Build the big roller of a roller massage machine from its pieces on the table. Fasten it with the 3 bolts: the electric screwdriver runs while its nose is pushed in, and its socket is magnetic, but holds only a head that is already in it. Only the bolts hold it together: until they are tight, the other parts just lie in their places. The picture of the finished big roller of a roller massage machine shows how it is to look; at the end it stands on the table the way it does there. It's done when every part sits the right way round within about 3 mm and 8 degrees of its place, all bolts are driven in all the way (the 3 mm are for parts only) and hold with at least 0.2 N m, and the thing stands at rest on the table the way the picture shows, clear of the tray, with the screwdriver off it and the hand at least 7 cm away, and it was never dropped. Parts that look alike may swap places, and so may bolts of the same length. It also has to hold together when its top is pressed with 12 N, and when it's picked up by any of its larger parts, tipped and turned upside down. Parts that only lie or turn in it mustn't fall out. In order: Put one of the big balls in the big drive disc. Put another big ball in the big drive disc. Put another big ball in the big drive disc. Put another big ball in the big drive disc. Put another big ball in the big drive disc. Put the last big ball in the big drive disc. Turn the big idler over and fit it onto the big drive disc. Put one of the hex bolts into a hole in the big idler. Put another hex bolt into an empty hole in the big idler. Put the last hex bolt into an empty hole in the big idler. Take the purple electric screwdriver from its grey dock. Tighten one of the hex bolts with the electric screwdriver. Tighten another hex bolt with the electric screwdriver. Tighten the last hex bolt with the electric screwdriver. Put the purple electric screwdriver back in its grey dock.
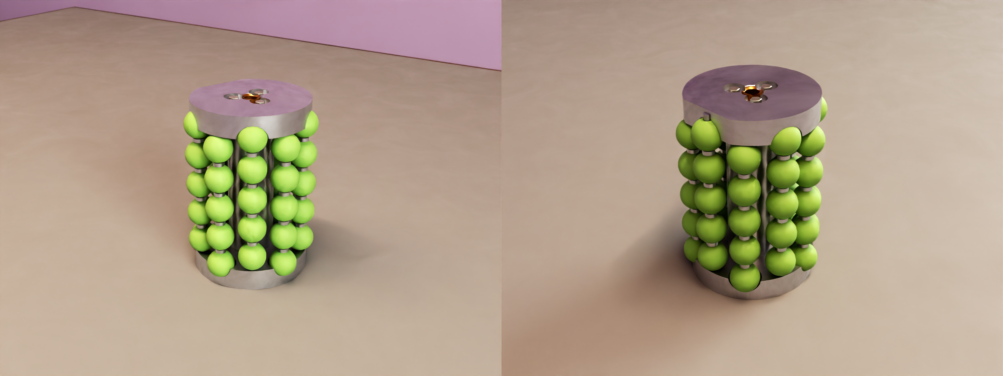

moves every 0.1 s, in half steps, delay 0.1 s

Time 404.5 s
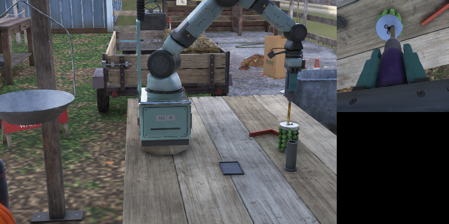C517 R622614692501600500504500600034e551516681

R498510499
R498510499
hold
R500510500
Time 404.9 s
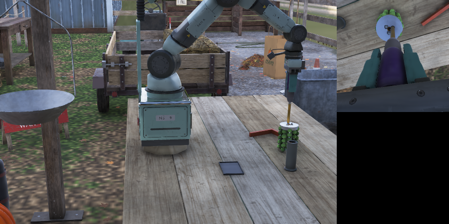C517 R622615692501600500504500600034e552516680

hold
hold
hold
hold
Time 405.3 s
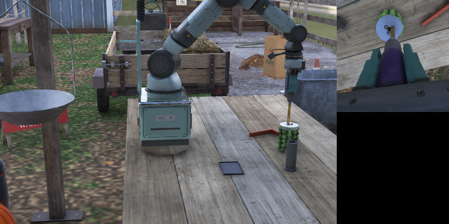C517 R622615692500600500504500600034e552516680

hold
hold
hold
hold
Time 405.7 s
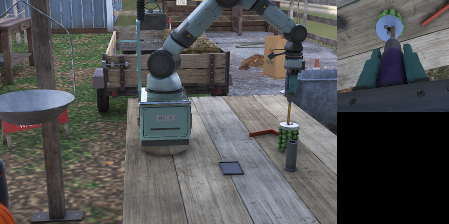C517 R622615692500600500504500600034e552516680

hold
hold
hold
hold
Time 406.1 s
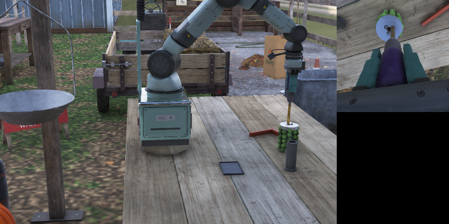C517 R622615692500600500504500600034e552516680

R498512499
R498514499
hold
R500514500
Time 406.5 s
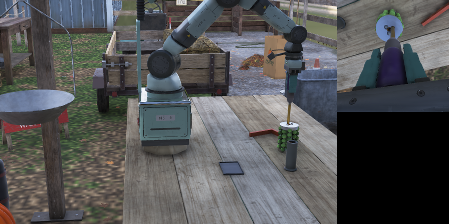C517 R622615692500600500504500600034e552516680

hold
hold
R497514501
hold
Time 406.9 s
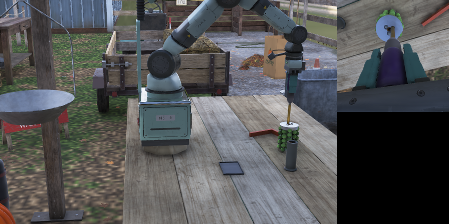C517 R622616692500600500504500600034e552517680

R498514499
hold
R500514500
hold
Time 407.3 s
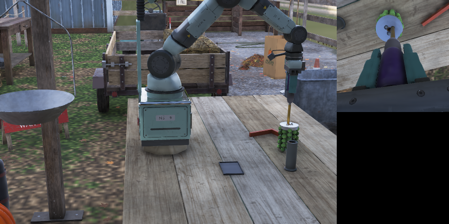C517 R622616692500600500504500600034e552516680

R498516499
hold
hold
hold
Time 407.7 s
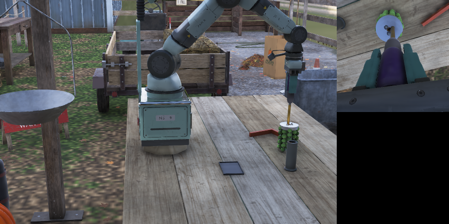C517 R622616692500600500504500600034e552517680

R498516499
hold
hold
R497516501
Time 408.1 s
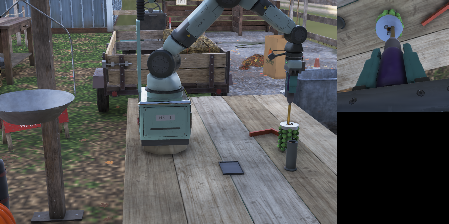C517 R622616692500600500504500600034e552517680

hold
hold
R498518499
hold
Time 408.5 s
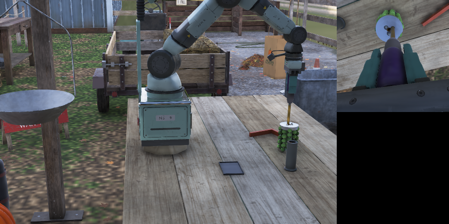C517 R622616692500600500504500600034e552517680

hold
hold
hold
R498518499
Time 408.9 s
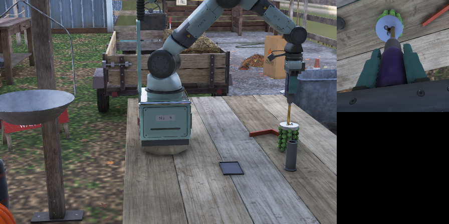C517 R622616692500600500504500600034e553517680

hold
hold
hold
R498518499
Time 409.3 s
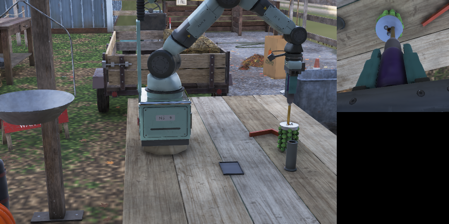C517 R622616692500600500504500600034e553517680

hold
R500520500
hold
hold
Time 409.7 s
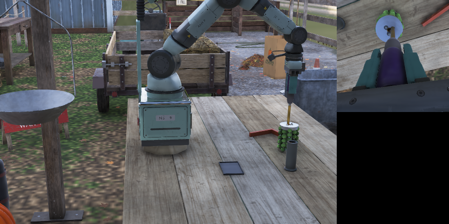C517 R622616692500600500504500600034e553517680

hold
R497522501
hold
hold
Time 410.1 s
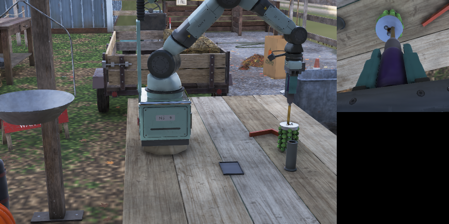C517 R622616692500600500504500600034e553517680

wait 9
R498518499
R498512499
R498506499
R498500499
R498494499
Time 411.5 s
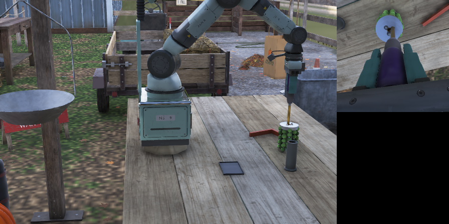C517 R622616692500600500504500600034e552517680

R500486500
R500478500
R500468500
R502476497
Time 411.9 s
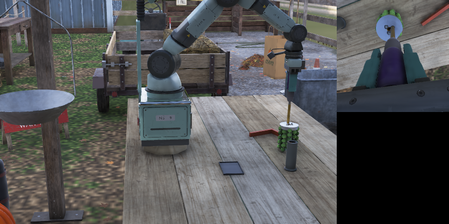C517 R622613692500600500504500600034e551516681

R508486491
R513496487
R514502485
R510502487
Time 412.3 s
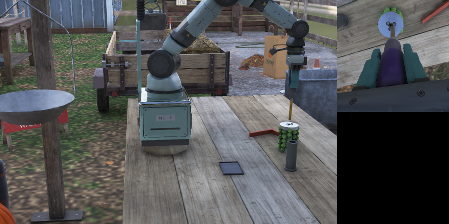C517 R624610690500600500504500600034e551515680

hold
R501498498
hold
hold
hold
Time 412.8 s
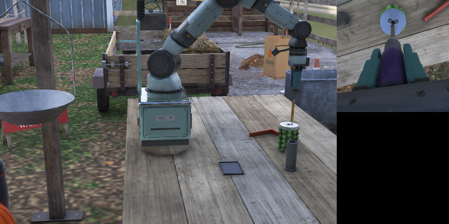C517 R625611688500600500504500600034e552516679

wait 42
R500502500
R500506500
R498510499
R498508499
R500504500
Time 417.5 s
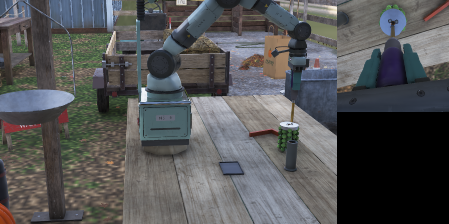C517 R625612688500600500504500600034e552517679

R500504500
R500504500
R501504498
R501506498
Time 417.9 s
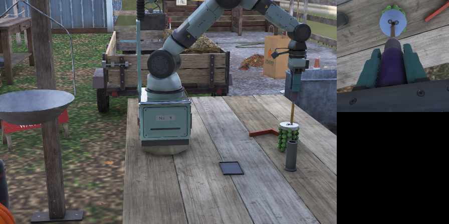C517 R625613688500600500504500600034e553517679

R500510500
R498512499
R498512499
R498512499
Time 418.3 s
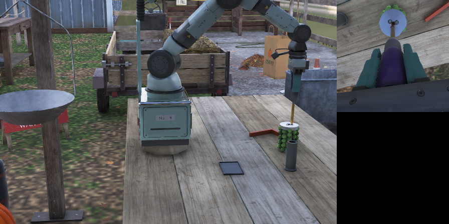C517 R625614688501600500504500600034e553517679

R498512499
R500514500
hold
hold
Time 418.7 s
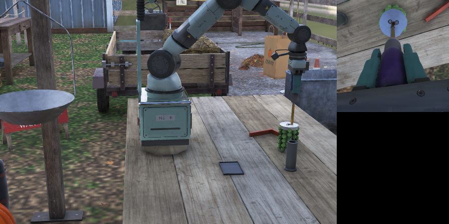C517 R625615688500600500504500600034e554518679

hold
hold
R497508501
hold
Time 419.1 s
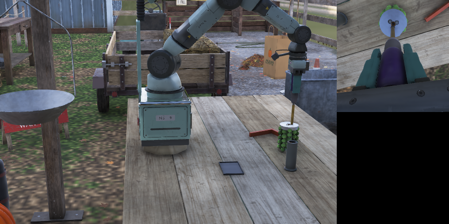C517 R625615688500600500504500600034e554518679

hold
hold
hold
hold
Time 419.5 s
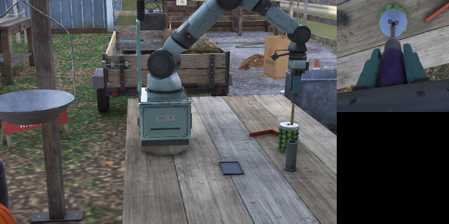C517 R625615688501600500504500600034e554518679

hold
hold
R498510499
R498512499
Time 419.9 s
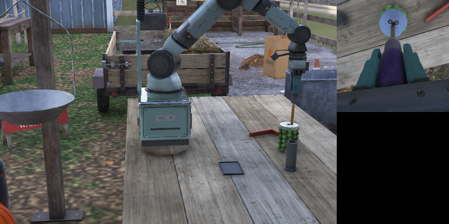C517 R625615688501600500504500600034e554518679

R500514500
R499514502
R497516501
hold
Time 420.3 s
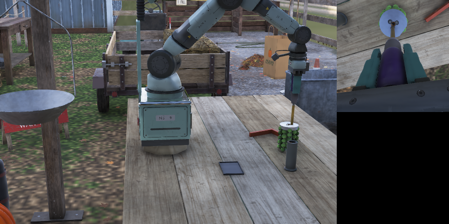C517 R625616688500600500504500600034e554518679

hold
hold
R498516499
hold
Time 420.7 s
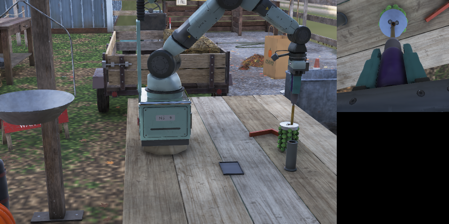C517 R625616688500600500504500600034e554518679

hold
R497516501
R497518501
hold
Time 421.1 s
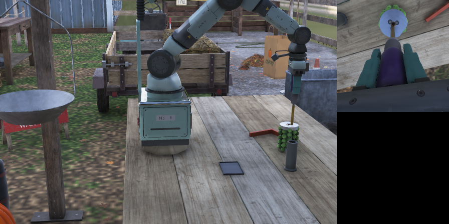C517 R625616688500600500504500600034e554518679

hold
hold
hold
hold
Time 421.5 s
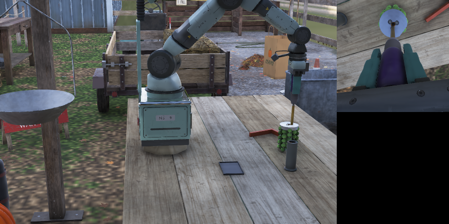C517 R625616688500600500504500600034e554518679

hold
R498518499
hold
hold
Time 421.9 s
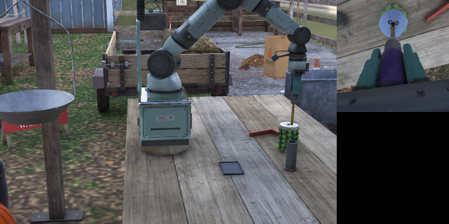C517 R625616688500600500504500600034e554518679

R497518501
hold
hold
R498518499
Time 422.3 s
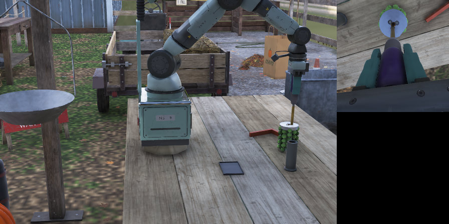C517 R625616688500600500504500600034e554518679

hold
R498520499
hold
hold
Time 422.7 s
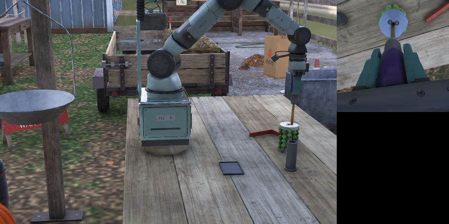C517 R625616688500600500504500600034e554518679

hold
R497520501
hold
hold
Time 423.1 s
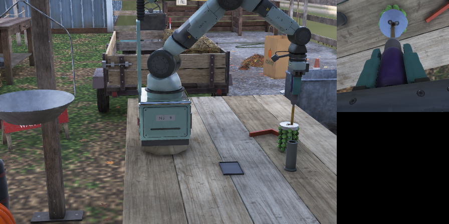C517 R625616688500600500503500600034e554518679

hold
hold
hold
hold
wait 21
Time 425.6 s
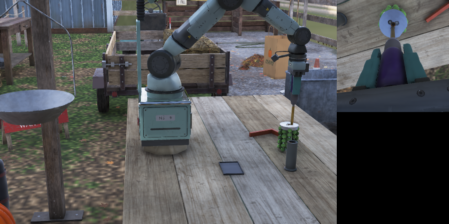C517 R625616688500600500504500600034e554518679

hold
hold
hold
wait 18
R498512499
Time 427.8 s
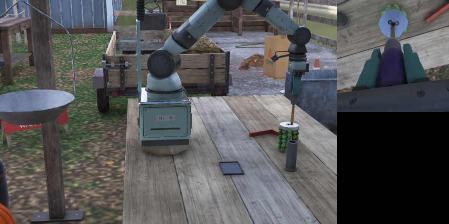C517 R625616688500600500504500600034e554518679

R498506499
R500498500
R499490502
R499482502
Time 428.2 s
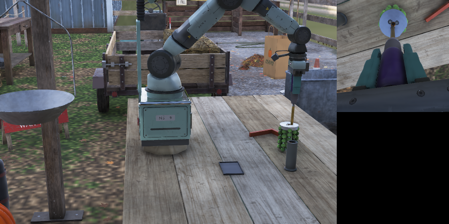C517 R625616688500600500504500600034e554518679

R497472493
R492466471
R486472447500502500500
R480480422
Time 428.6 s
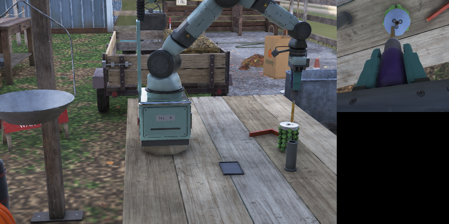C517 R624610684500600500504500600034e551516678

R478490406499502502500
R477498401e480500452
R476500398500502500500
R475502400
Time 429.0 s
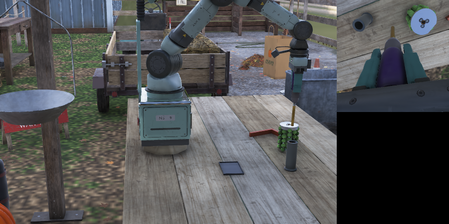C517 R619609663500600500506500600034e547515670

R476502405500502500500
R479504416
R484508438
R490512463
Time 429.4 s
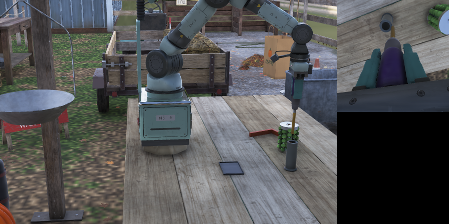C517 R614610644500600500507500600034e543515662

R496512483
R499508494
hold
hold
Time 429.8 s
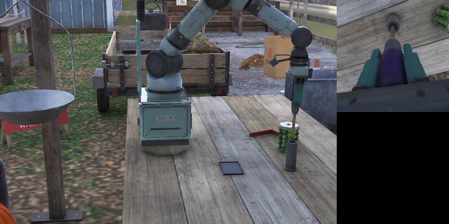C517 R613612640500600500507500600034e543517659

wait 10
R500506500
R500520500
R500536500
R500548500
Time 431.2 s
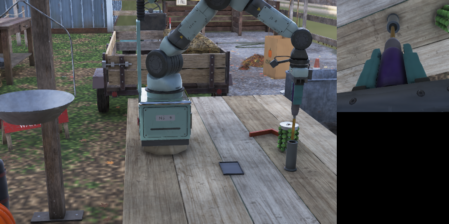C517 R613615640500600500507500600034e544517659

R500554500
R499556502
R499556502
R498558499
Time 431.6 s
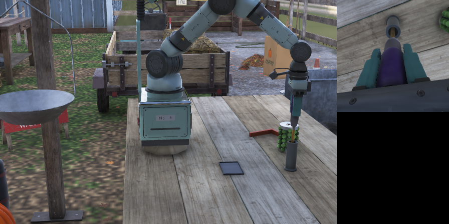C517 R613626640500600500507500600034e548522657

R498550499
R500536500
R500522500
R500510500
